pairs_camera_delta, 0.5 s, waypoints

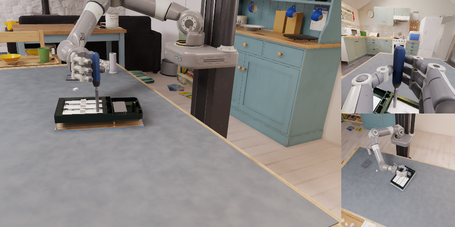R -265 -154 1106, 54 36 -76, -83 15 -53, 21, tips 0 -23 175, 30 22 177, 0 21 178, -30 20 178. Base. Camera 490, 5 -93 -37

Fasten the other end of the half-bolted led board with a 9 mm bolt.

position x=+1 y=-22 z=-8 rotation rx=-0.4 ry=+0.0 rz=+0.1 grip=-15 thumb thumb_x=+0 thumb_y=+18 thumb_z=-7 index index_x=+0 index_y=-9 index_z=-3 middle middle_x=+0 middle_y=-10 middle_z=-3 ring ring_x=+0 ring_y=-12 ring_z=-4 | base forward=+0 left=+0 turn_left=+0.0
